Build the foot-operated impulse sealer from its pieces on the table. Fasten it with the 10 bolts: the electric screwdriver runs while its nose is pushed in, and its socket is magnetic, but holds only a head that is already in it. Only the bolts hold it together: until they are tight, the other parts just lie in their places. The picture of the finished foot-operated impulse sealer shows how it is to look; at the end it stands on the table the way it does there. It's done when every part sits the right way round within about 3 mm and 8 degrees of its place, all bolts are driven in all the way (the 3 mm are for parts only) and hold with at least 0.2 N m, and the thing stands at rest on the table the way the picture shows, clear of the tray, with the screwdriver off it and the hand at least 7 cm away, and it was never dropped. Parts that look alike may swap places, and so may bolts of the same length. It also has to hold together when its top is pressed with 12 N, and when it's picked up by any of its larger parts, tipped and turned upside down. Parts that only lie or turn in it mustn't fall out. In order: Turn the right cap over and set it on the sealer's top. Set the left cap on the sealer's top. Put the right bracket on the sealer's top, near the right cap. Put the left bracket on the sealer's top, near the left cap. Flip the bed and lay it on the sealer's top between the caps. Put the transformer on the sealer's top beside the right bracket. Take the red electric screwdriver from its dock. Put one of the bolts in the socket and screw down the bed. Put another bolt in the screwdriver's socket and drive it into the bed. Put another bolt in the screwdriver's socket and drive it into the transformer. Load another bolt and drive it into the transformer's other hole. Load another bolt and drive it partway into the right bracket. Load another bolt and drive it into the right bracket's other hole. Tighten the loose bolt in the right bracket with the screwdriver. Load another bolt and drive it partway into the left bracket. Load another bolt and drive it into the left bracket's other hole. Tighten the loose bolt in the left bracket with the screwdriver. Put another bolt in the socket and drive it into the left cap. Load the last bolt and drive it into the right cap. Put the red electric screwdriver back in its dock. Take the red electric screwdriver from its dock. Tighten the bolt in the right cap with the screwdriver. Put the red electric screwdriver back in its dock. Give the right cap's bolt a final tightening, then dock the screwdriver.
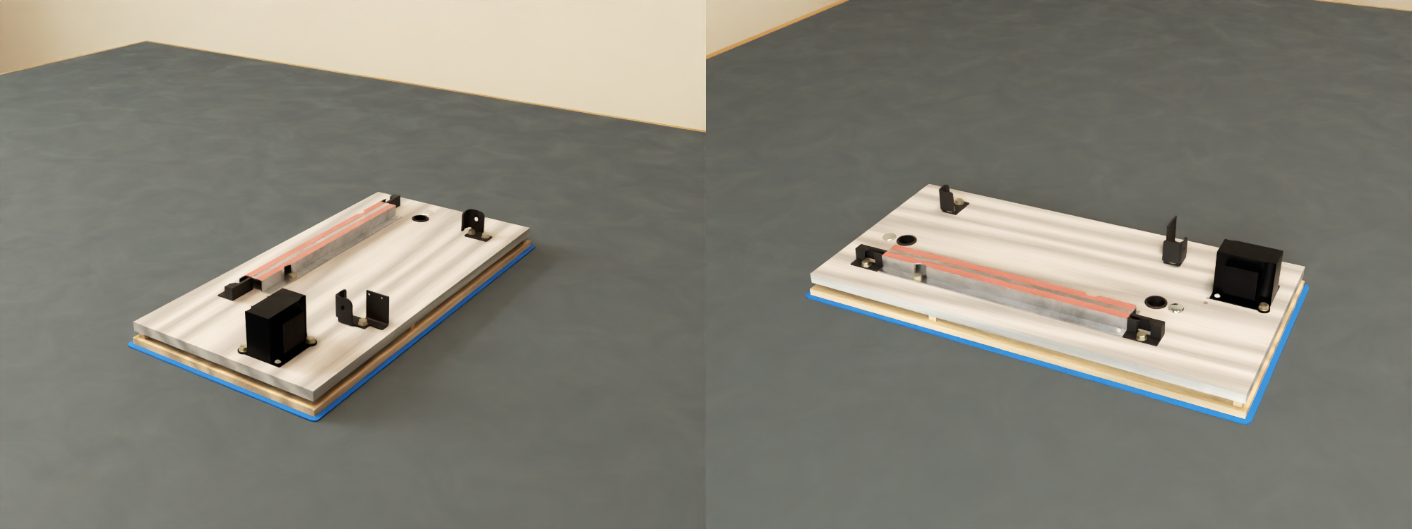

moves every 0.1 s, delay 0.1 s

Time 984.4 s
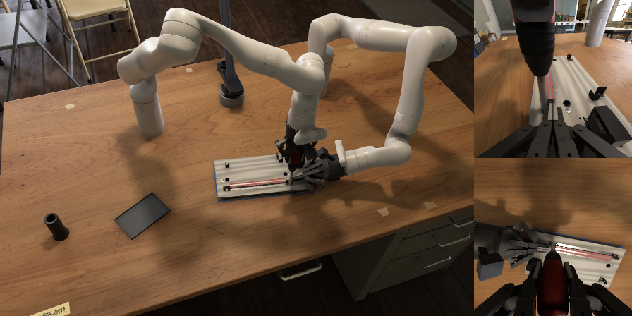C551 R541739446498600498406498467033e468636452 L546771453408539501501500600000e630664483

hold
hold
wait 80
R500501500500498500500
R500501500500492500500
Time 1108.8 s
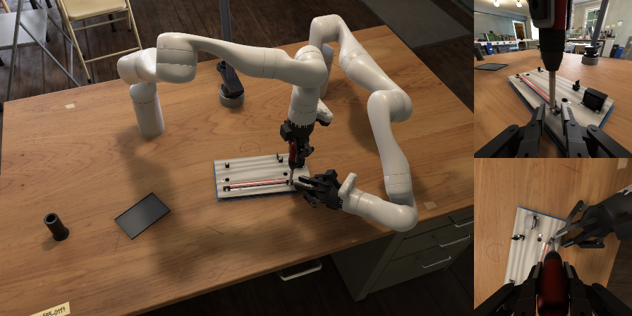C551 R543735446503600498542497409032e465644442 L549767445421523557559501581025e608703464

hold
R500499500
R500498500500500500500
hold
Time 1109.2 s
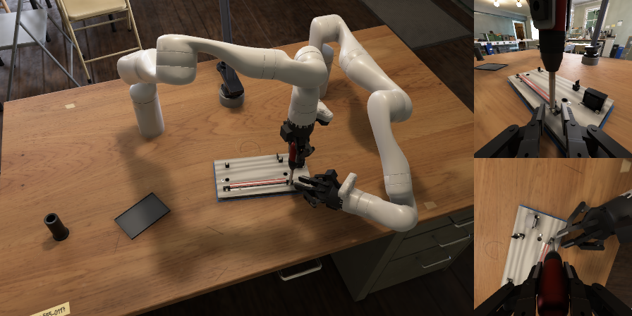C551 R543735446503600498545497411032e465644442 L549767445421523557559501581025e608703464

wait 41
R500500500
R500502500
R500504500
R501504501
R501503501
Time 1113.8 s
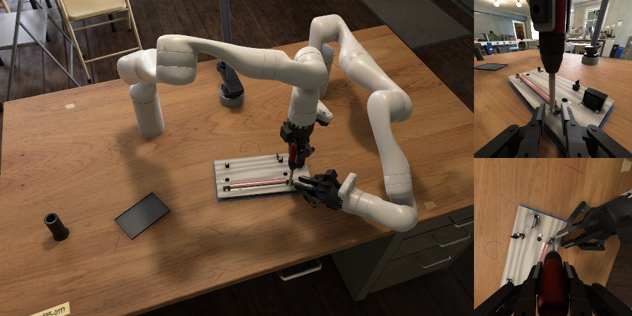C551 R543736446503600498545497411033e465645441 L549767445421523557559501581025e608703464

R501503502500499500500
R500502501
R500501500
hold
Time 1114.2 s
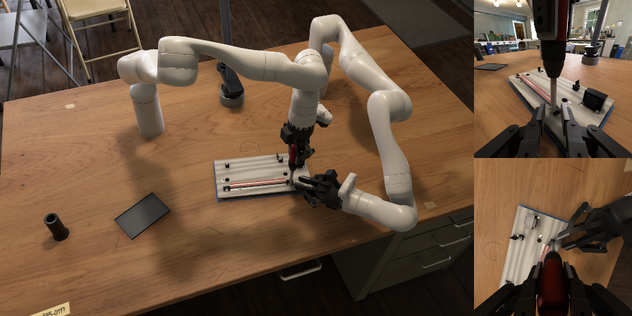C551 R543738447503600498546497411033e466645441 L549767445421523558559501581025e608703464

R500500500
hold
R500500501
R500500501
R499500501
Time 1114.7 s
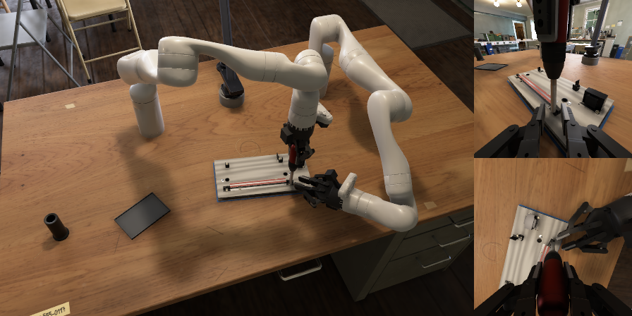C551 R543738447503600498546497411033e466645441 L549767445421523557559501581025e608703464

hold
R499501499
R500501498
hold
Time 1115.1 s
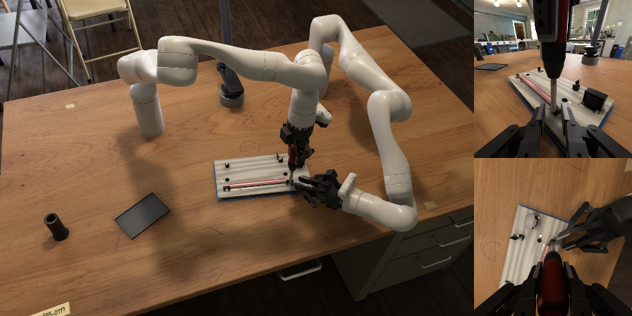C551 R543738447503600498546497411033e466645441 L549767445421523557559501581025e608703464

R501501500
R501501502
R500501502
hold
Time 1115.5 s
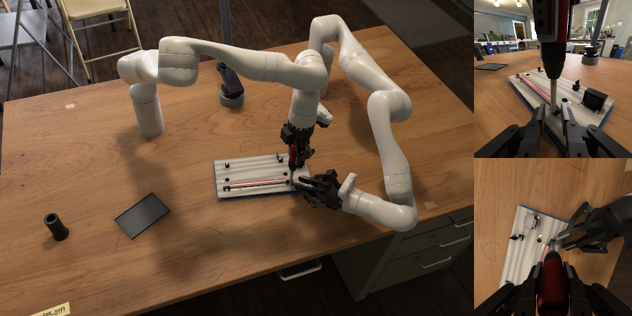C551 R544738447503600498546497411033e466645441 L549767445421523558559501581025e608703464

R499501500
hold
R499502499
R500503500
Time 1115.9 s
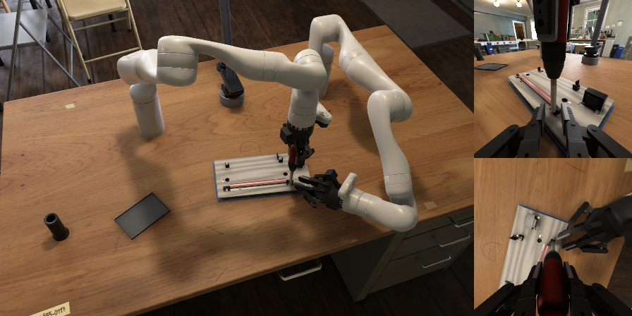C551 R543738447503600498546497411033e466645441 L549767445421523557559501581025e608703464

R500504500
R500504500
R500505500
R500507500
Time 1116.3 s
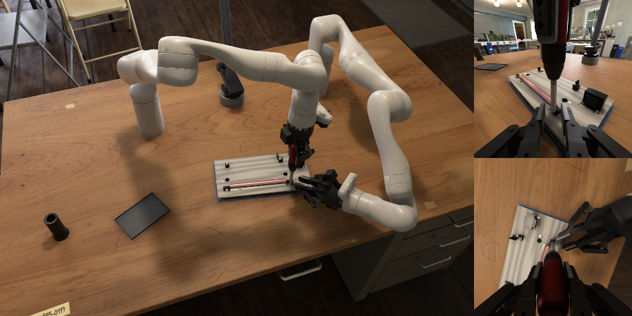C551 R543739447503600498546497411033e466645441 L549767445421523557559501581025e608703464

R500507500
R500506501
hold
R500504500
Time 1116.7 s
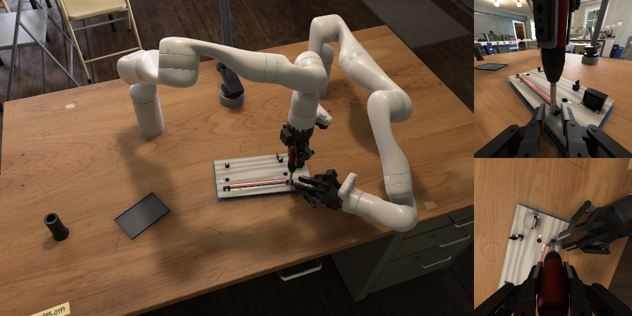C551 R543740447502600498546497411033e466646441 L549767445421523557559501581025e608703464

hold
R500505500
R500505500
hold
R500505500
hold
R500506500
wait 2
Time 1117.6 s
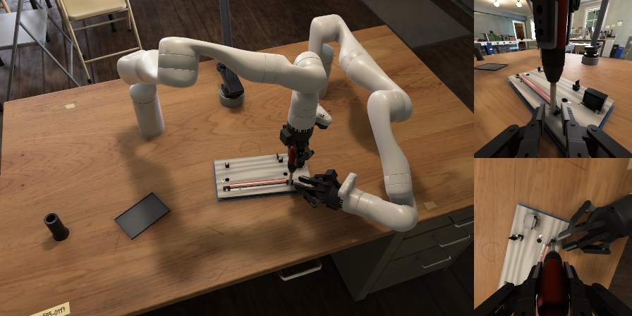C551 R543740447502600498546497411033e466646441 L549767445421523557559501581025e608703464

R500504500
R500502500
R501500500
R501499500
R501499500
hold
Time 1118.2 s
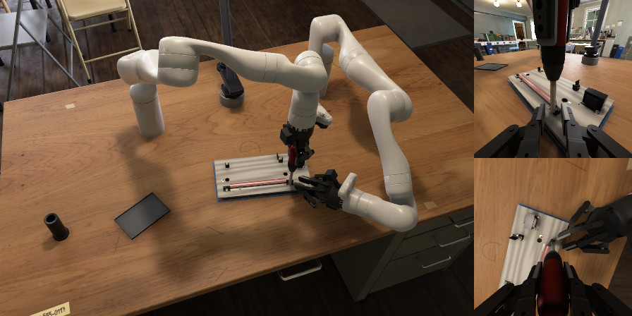C551 R543739447502600498546498411033e466646441 L549767445421523557559501581025e608703464

R500500500
hold
hold
hold
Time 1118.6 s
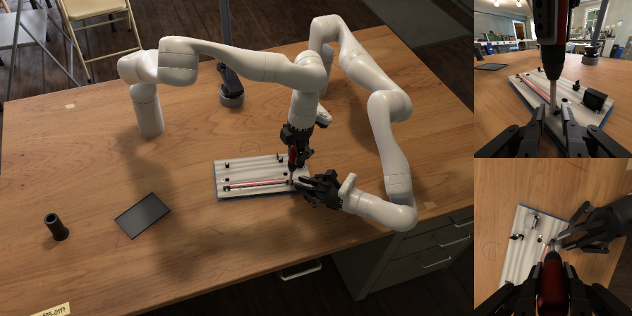C551 R543739447503600498546497411033e466645441 L549767445421523557559501581025e608703464

hold
hold
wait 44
L499500500
L498501501
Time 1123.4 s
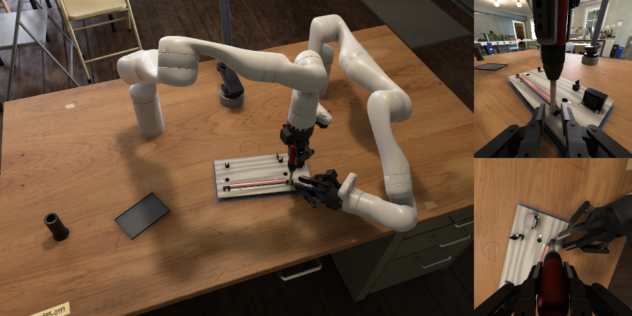C551 R543739447502600498546497411033e466645441 L549767445421523557559501581025e608703464

L496501503
L494502504
L493502505
L491503506
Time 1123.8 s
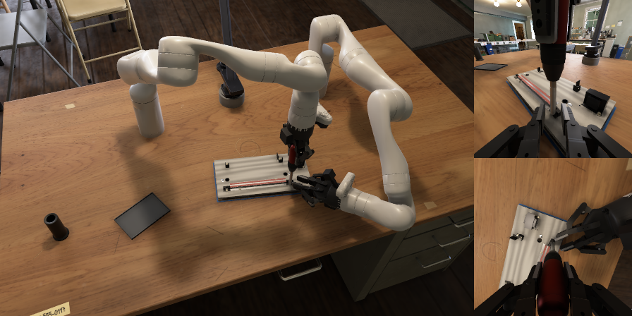C551 R543739447502600498546497411033e466645441 L547767446421523558559501581025e608702464

L492502506e494492499
L493502505
L495502504
L496501503
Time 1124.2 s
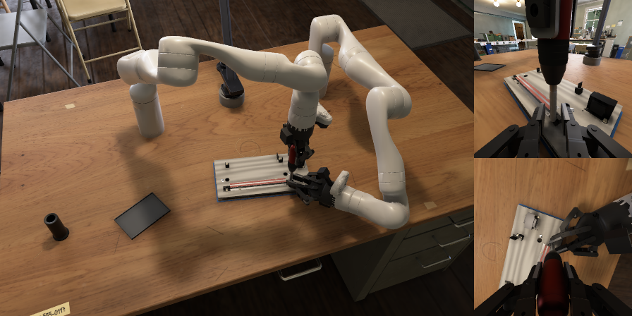C551 R543739447502600498546497411033e466645441 L544768448421522557559501581025e606699463

L497501502
hold
hold
L500500500
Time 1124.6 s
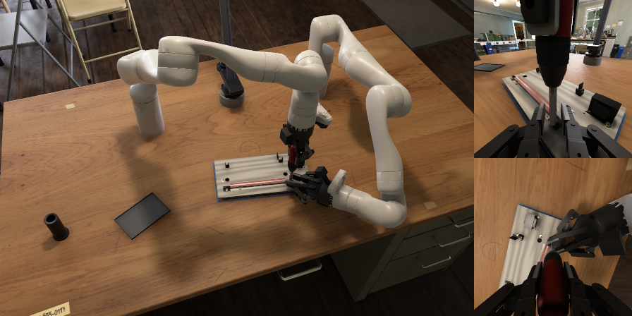C551 R543739447502600498546497411033e466645441 L543769449421523558559501581025e606698463

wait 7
L500500500500500500476
hold
hold
hold
hold
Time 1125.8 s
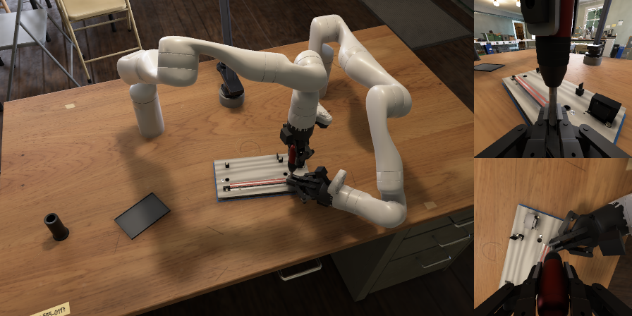C551 R543739447502600498546497411033e466645441 L543769449421523557559501581009e606698463

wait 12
R501501501500500500528
hold
hold
R500500500
hold
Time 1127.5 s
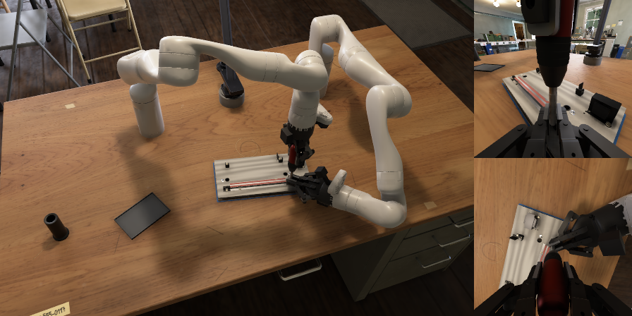C551 R543739447502600498546497411033e466645442 L543769449421522557559501581009e606698463

hold
hold
hold
R500500500
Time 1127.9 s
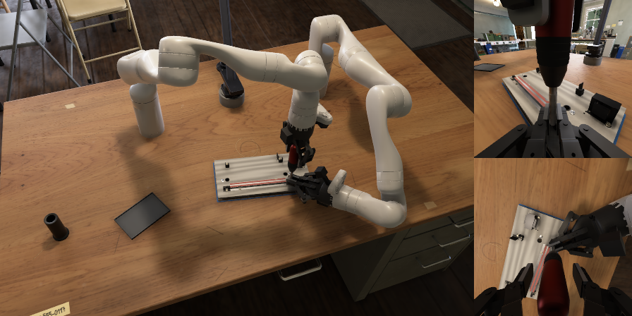C551 R543739447502600498546497411061e466645441 L543769449421523557559501581009e606698463

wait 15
R498500499
R496499498
R492499496
R489498495500500500503
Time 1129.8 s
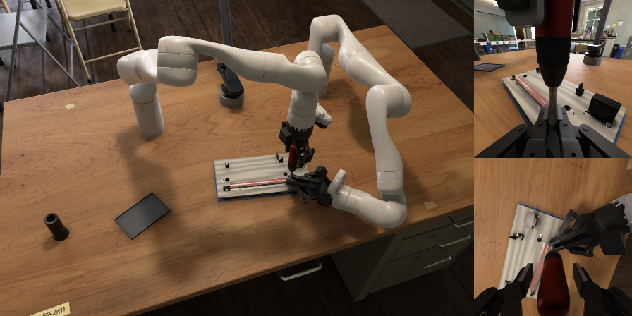C551 R542739446502600498546497411061e465645441 L543769449421523557559501581009e606698463

R484498492500500499503
R480496490501500499495e476494492
R477496489502500497500
R478497489503500494489
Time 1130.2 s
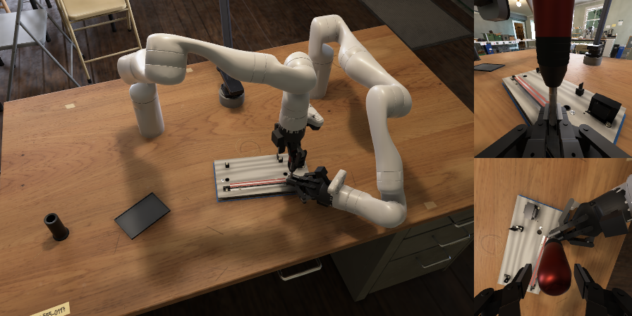C551 R536738443503600499546497411064e458643439 L543769449421523557559501581009e606698463

R483501491505500491500
R487504494507500488496
R492505497509500485500e450513478
R495506497509500483496
